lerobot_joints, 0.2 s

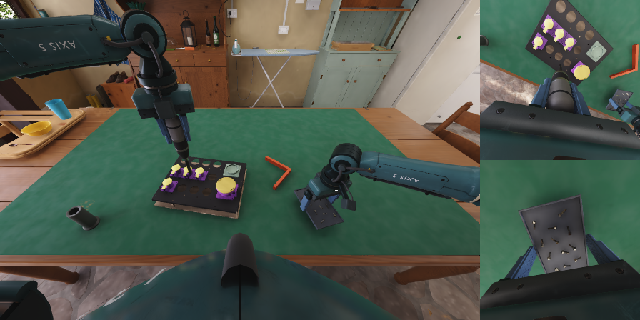R joints 74 60 -93 113 -104 78 -141, 399 -263 52, -1 -1 -100, -26 97 0, 96. L joints 116 39 -101 101 -70 91 -105, 449 158 291, 1 0 -100, 26 -97 1, 35. Torso joints 363. Base. Head 0 44. Camera 112 0 535, 72 0 -70, 0 -100 0
{"right_j1.pos": 73.6, "right_j2.pos": 60.1, "right_j3.pos": -92.6, "right_j4.pos": 112.8, "right_j5.pos": -104.2, "right_j6.pos": 77.9, "right_j7.pos": -140.7, "right_grip.pos": 87, "left_j1.pos": 115.6, "left_j2.pos": 39.1, "left_j3.pos": -101.4, "left_j4.pos": 100.6, "left_j5.pos": -69.8, "left_j6.pos": 91.1, "left_j7.pos": -105.3, "left_grip.pos": 32, "t1.pos": 363.1, "forward.pos": 0.0, "left.pos": 0.0, "turn_left.pos": 0.0, "pan.pos": 0.0, "tilt.pos": 44.1}

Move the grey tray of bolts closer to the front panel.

{"right_j1.pos": 72.1, "right_j2.pos": 59.7, "right_j3.pos": -93.1, "right_j4.pos": 111.8, "right_j5.pos": -105.6, "right_j6.pos": 76.4, "right_j7.pos": -140.7, "right_grip.pos": 78, "left_j1.pos": 115.8, "left_j2.pos": 39.2, "left_j3.pos": -101.4, "left_j4.pos": 100.7, "left_j5.pos": -69.8, "left_j6.pos": 91.2, "left_j7.pos": -105.3, "left_grip.pos": 23, "t1.pos": 363.5, "forward.pos": 0.0, "left.pos": -0.1, "turn_left.pos": 0.0, "pan.pos": 0.0, "tilt.pos": 44.0}
